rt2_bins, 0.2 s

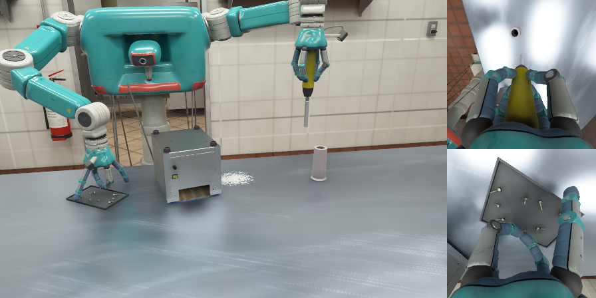R 468 -134 783, 0 0 -100, -77 -64 0, 0, tips 0 -5 111, 82 0 119, 0 6 111, -76 0 122. L 502 456 1082, -1 0 -100, 71 70 0, 25, tips 0 18 122, 19 0 123, 0 -20 123, -20 0 123. Base. Camera 1456 86 1229, -93 13 -33, 14 99 -2

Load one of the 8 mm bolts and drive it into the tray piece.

0 128 129 136 140 130 98 255 128 128 128 128 128 128 128 128 128 128 128 128 128 128 128 128 128 128 234 128 128 128 128 128 128 128 128 128 128 128 128 128 128 128
